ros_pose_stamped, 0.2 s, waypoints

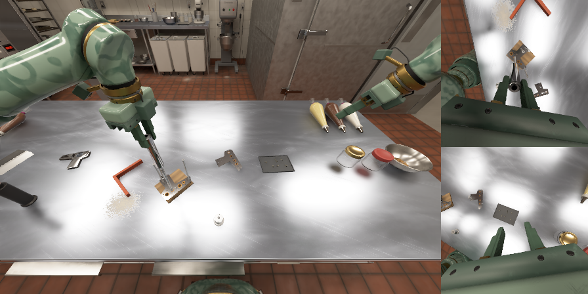R 567 -396 308, 34 32 -88, 60 -80 -6, 42. L 450 194 301, -1 0 -100, 97 -24 -1, 24. Base. Head 0 46. Camera 165 0 570, 69 0 -72, 0 -100 0
right_pose: {position: {x: 0.5670, y: -0.3957, z: 0.3080}, orientation: {x: -0.922, y: -0.302, z: -0.218, w: 0.102}}
right_gripper: {position: 0.0418}
left_pose: {position: {x: 0.4504, y: 0.1938, z: 0.3006}, orientation: {x: -0.787, y: -0.617, z: 0.004, w: 0.002}}
left_gripper: {position: 0.0239}
base: {forward: 0.0000, left: 0.0000, turn_left: 0.000}
head: {pan: 0.000, tilt: 0.807}

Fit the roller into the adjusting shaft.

right_pose: {position: {x: 0.5668, y: -0.3958, z: 0.3080}, orientation: {x: -0.922, y: -0.302, z: -0.218, w: 0.102}}
left_pose: {position: {x: 0.4499, y: 0.1936, z: 0.2956}, orientation: {x: -0.787, y: -0.617, z: 0.004, w: 0.002}}
left_gripper: {position: 0.0000}
base: {forward: 0.0000, left: -0.0002, turn_left: 0.000}
head: {pan: -0.002, tilt: 0.808}
